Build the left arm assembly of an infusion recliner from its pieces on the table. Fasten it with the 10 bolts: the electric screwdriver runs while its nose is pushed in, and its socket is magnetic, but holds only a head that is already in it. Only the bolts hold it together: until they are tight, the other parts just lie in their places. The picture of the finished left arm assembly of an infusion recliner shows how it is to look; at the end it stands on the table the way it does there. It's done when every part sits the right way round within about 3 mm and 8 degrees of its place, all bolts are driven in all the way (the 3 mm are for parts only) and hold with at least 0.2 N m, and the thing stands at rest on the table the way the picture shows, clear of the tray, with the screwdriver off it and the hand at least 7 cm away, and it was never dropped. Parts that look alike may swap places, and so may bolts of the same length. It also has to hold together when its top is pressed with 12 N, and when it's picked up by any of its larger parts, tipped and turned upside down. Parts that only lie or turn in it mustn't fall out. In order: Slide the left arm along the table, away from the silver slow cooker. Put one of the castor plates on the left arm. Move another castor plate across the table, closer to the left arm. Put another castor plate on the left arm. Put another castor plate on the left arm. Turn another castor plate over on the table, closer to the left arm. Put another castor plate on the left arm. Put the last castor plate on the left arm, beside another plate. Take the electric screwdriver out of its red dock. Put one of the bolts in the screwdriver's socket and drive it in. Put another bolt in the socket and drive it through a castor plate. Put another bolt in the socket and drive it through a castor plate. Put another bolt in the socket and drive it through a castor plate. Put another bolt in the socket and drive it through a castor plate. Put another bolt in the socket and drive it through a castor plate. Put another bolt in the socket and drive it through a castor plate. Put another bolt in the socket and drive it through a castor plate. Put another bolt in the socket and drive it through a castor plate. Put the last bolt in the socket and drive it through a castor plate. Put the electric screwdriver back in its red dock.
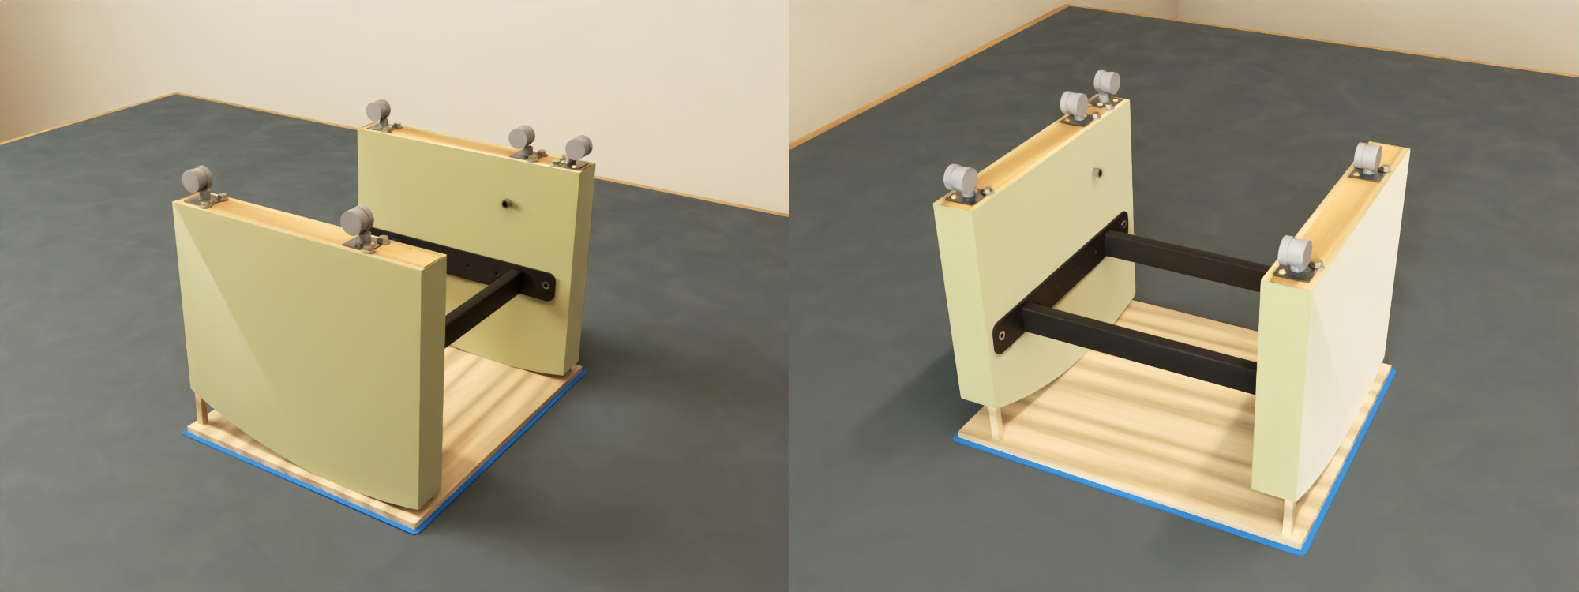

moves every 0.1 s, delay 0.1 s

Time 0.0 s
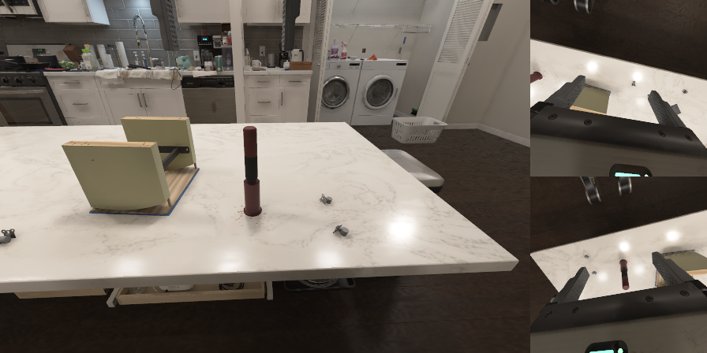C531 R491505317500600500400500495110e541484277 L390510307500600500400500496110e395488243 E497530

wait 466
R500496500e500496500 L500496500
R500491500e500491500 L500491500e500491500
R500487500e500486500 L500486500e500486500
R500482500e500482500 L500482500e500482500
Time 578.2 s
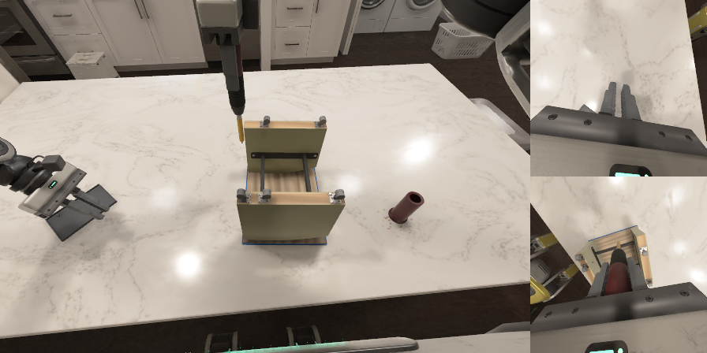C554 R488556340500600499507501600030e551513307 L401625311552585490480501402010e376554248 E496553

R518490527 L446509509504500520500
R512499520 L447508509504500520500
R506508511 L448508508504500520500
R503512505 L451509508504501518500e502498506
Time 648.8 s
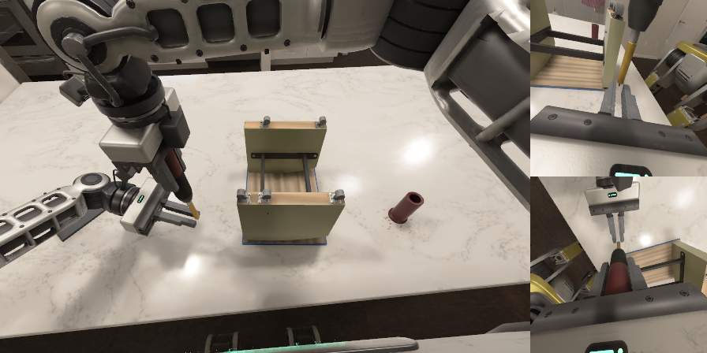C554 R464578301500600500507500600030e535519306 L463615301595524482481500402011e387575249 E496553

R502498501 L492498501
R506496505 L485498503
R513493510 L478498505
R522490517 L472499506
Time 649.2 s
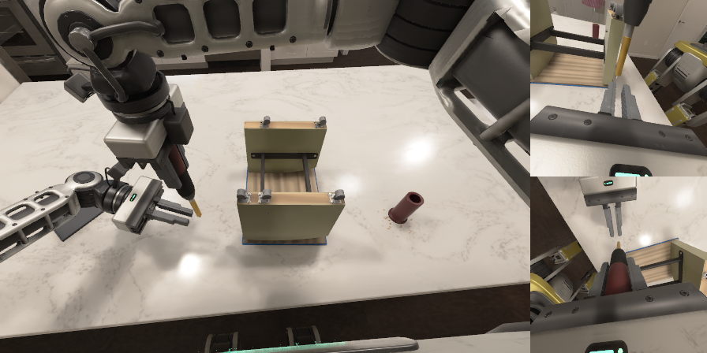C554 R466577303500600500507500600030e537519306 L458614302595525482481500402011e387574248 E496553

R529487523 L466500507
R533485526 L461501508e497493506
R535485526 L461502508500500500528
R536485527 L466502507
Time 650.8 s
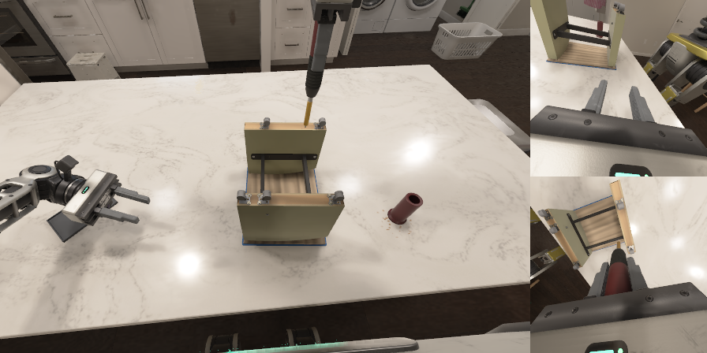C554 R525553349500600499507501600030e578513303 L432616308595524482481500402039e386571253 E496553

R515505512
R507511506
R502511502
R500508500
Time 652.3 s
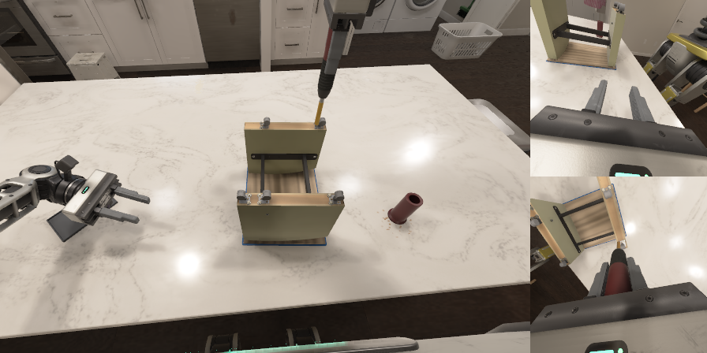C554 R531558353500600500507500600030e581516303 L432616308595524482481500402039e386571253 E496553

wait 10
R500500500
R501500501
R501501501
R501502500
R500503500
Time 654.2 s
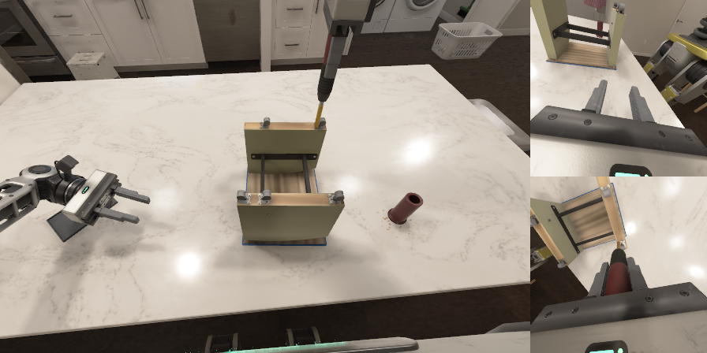C554 R531560354500600499507501600030e581517303 L432616308595524482481500402039e386571253 E496553

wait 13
R500501500
R500502500
R500503500
R500504500
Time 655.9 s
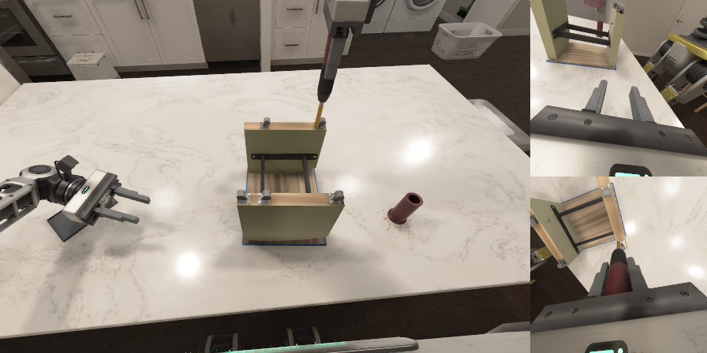C554 R531561354500600500507500600030e581517303 L432616308595524482481500402039e386571253 E496553

R500504500
R500504501
R500504501
hold
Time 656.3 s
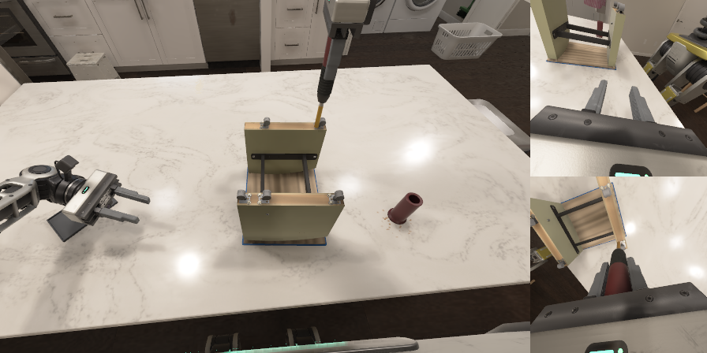C554 R531561354500600500507500600030e581517303 L432616308595524482481500402039e386571253 E496553

R500504500
R500505500
hold
hold
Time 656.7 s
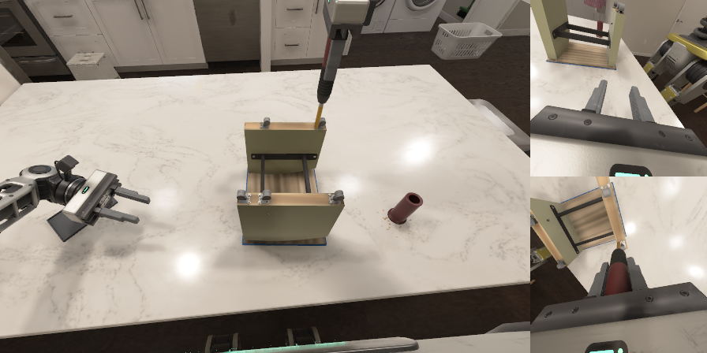C554 R531561354501600500507500600030e581517303 L432616308595524482481500402039e386571253 E496553

R500505500
hold
hold
R500505501
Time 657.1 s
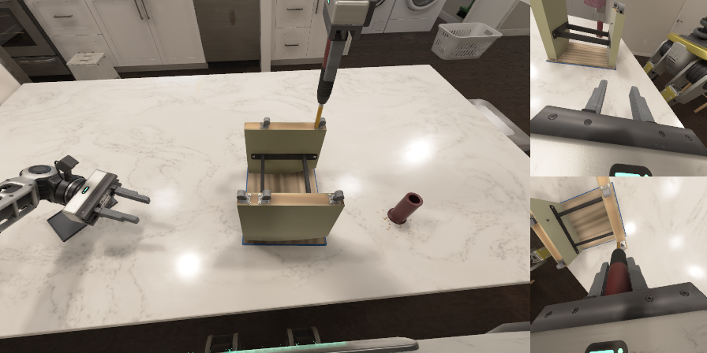C554 R531561354501600500507500600030e581517303 L432616308595524482481500402039e386571253 E496553

hold
hold
R500505500
hold
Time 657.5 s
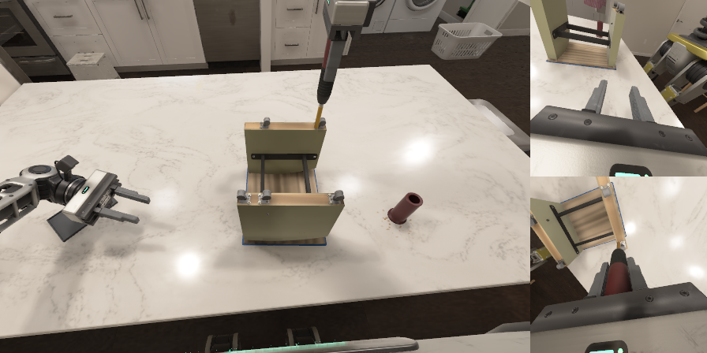C554 R531562354501600500507500600030e581517303 L432616308595524482481500402039e386571253 E496553

R500505500
R500506501
hold
hold
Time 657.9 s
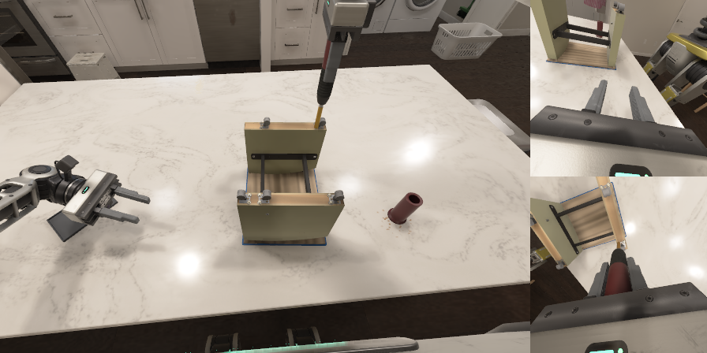C554 R531562354501600500507500600030e581518303 L432616308595524482481500402039e386571253 E496553

hold
hold
hold
hold
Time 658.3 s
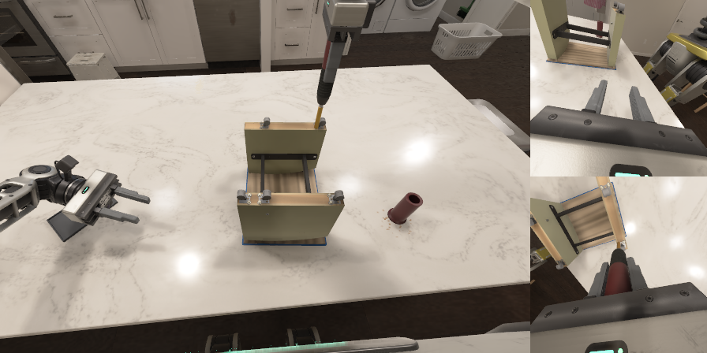C554 R531562354501600500507500600030e581518303 L432616308595524482481500402039e386571253 E496553

hold
hold
hold
hold
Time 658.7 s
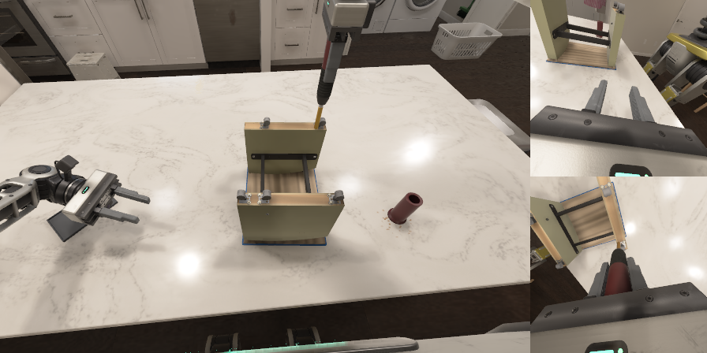C554 R531562354501600500506500600030e581518303 L432616308595524482481500402039e386571253 E496553

hold
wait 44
R500503500
R500500500
R500494501
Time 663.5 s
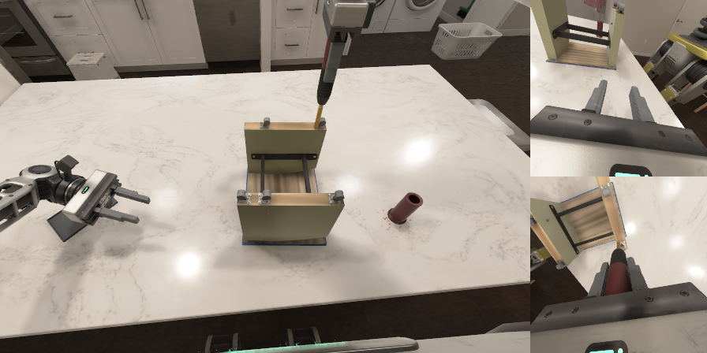C554 R531562354501600500507500600030e581518303 L432616308595524482481500402039e386571253 E496553

R500486501
R502480499
R507480494501500500500
R516488489
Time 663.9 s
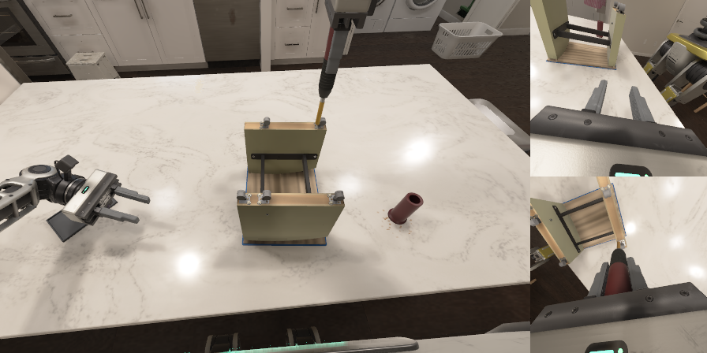C554 R531557353500600500507500600030e581515303 L432616308595524482481500402039e386571253 E496553

R527499483
R535507478
R540512475
R541514473
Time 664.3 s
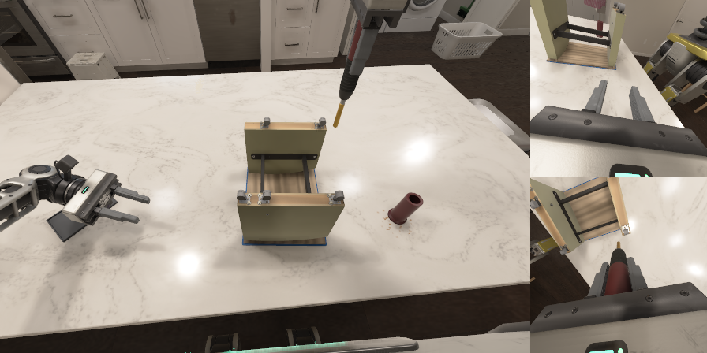C554 R542556346500600501507499600030e593516297 L432616308595524482481500402039e386571253 E496553

R541515473
R541514474
R542514474
R542514474
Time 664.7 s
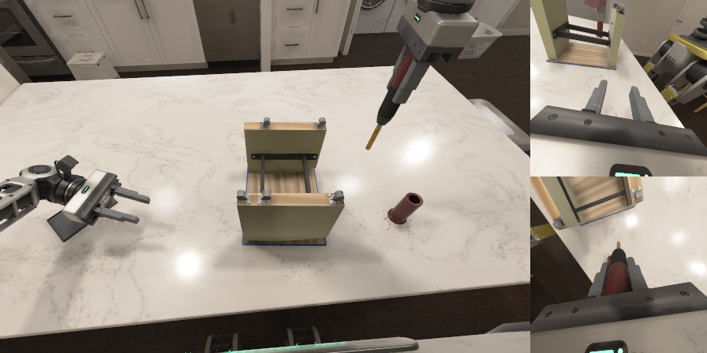C554 R561562335500600501507499600030e610521284 L432616308595524482481500402039e386571253 E496553

R541515474
R539515476
R537516477
R532516480
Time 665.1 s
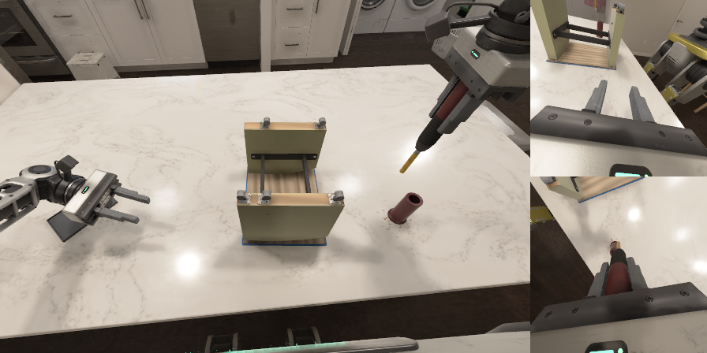C554 R579569324500600501507499600030e622527267 L432616308595524482481500402039e386571253 E496553

R522517485
R512517492
R505513497
R501507500
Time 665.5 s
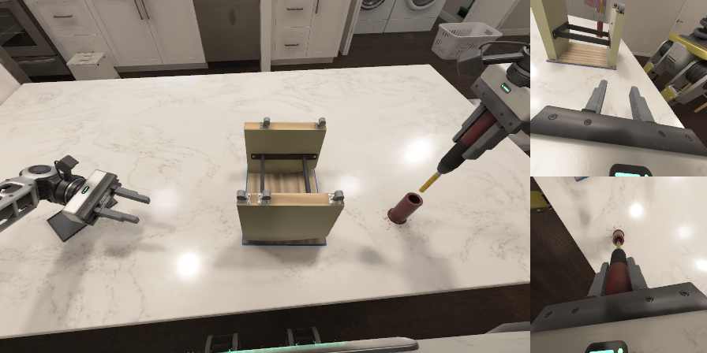C554 R589577317500600500507500600030e627530256 L432616308595524482481500402039e386571253 E496553

R500502500
hold
hold
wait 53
R500502500
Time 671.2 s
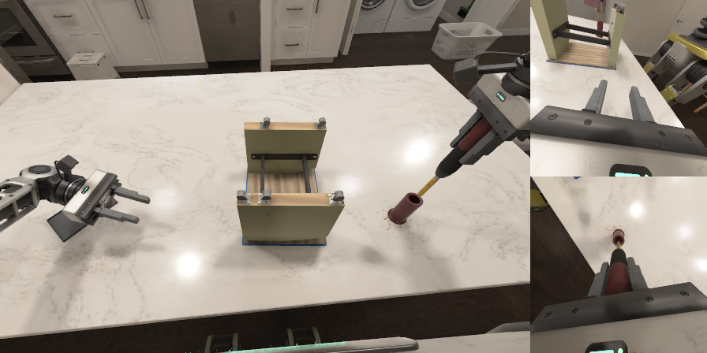C554 R589579317500600500507500600030e627530255 L432616308595524482481500402039e386571253 E496553

R499507500
R499514500
R499521500
R499527500
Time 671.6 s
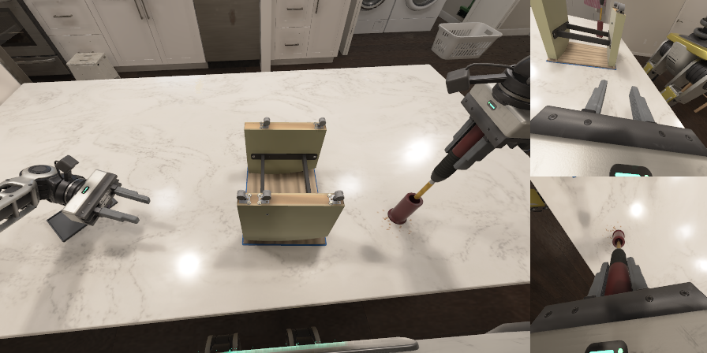C554 R589584317500600500507500600030e627531255 L432616308595524482481500402039e386571253 E496553

R500531500
R500531500
R500530500
R500524500
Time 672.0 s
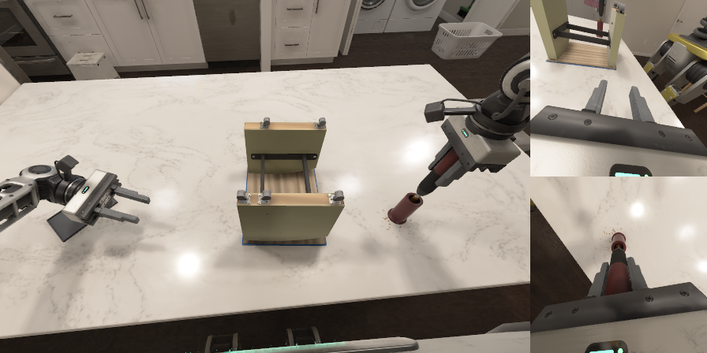C554 R589598317500600500507500600030e627533256 L432616308595524482481500402039e386571253 E496553

R500517500
R499510500
R500505500
R500502500
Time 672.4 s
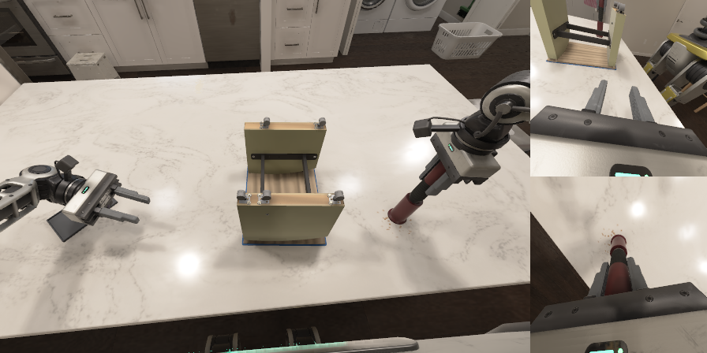C554 R589605317501600500507500600030e626534257 L432616308595524482481500402039e386571253 E496553

hold
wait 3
R499500500500500501530
hold
hold
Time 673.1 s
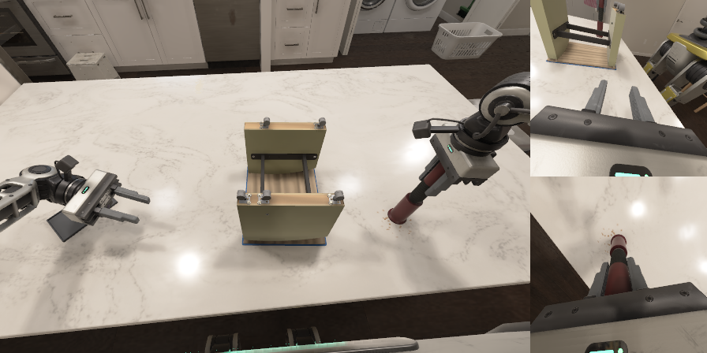C554 R589606317500600500507500600030e626535257 L432616308595524482481500402039e386571253 E496553

hold
hold
hold
hold
hold
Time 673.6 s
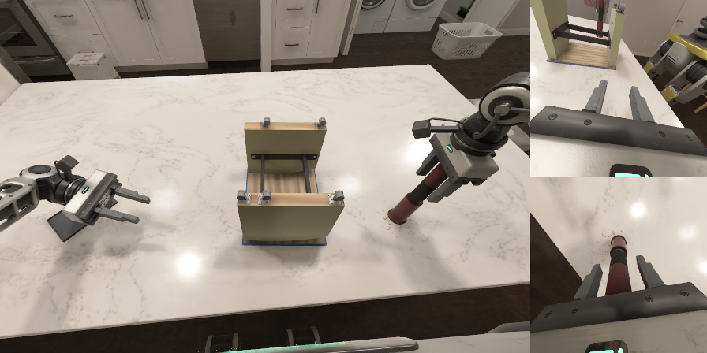C554 R589606317500600500507500600060e626535257 L432616308595524482481500402039e386571253 E496553

hold
R500496500
R500490500
R500480500
R500472500
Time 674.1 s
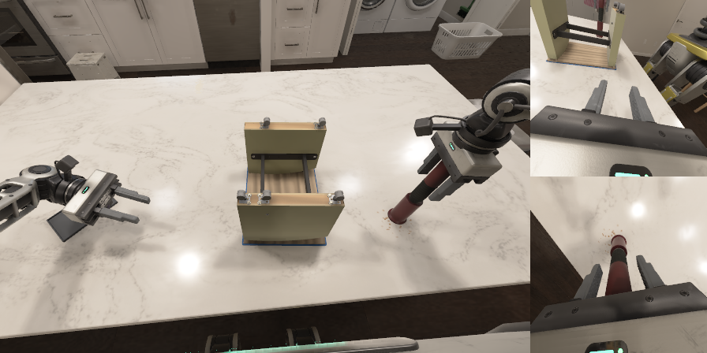C554 R589604317500600500507500600060e626534257 L432616308595524482481500402039e386571253 E496553

R500466500
R500463500
R500463500
R501466500
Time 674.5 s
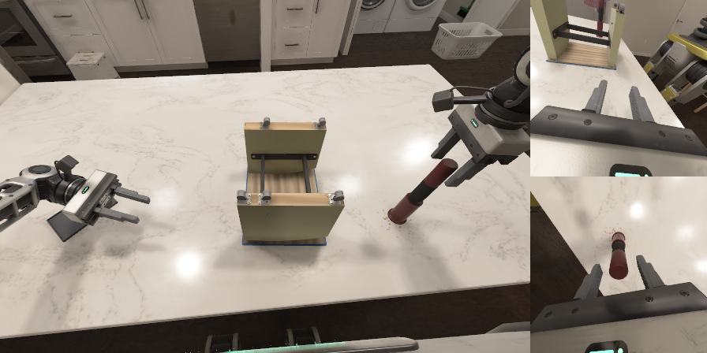C554 R589589317500600500507500600060e627532255 L432616308595524482481500402039e386571253 E496553

R500474500
R500484500
R500492500
hold
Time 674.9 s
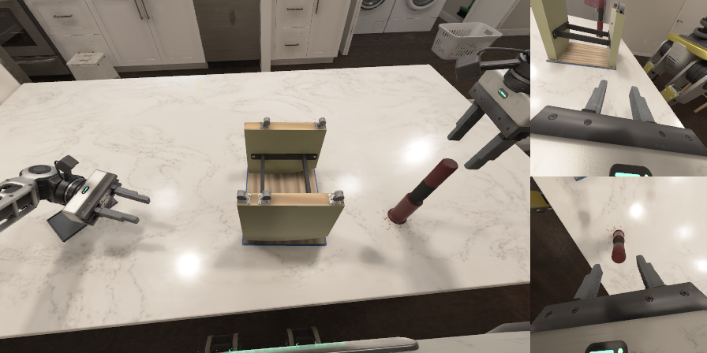C554 R589578317500600500507500600060e627531256 L432616308595524482481500402039e386571253 E496553

hold
hold
hold
hold
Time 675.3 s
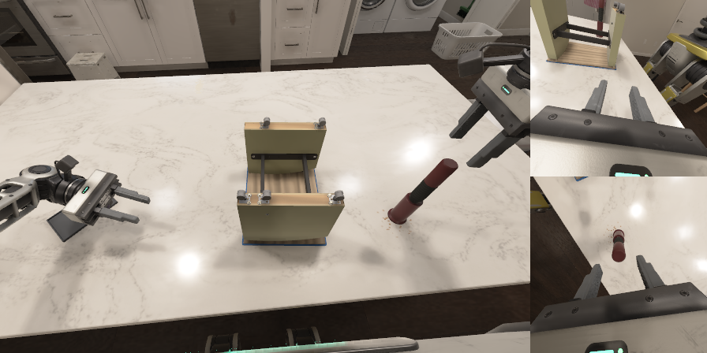C554 R589577317500600500507500600060e627531256 L432616308595524482481500402039e386571253 E496553

hold
hold
hold
hold
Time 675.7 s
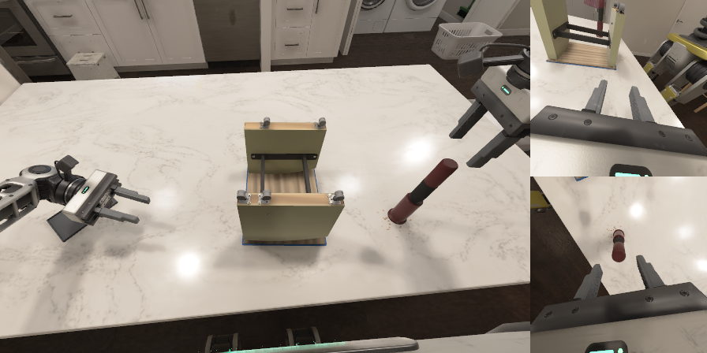C554 R589577317500600500507500600060e627531256 L432616308595524482481500402039e386571253 E496553

done
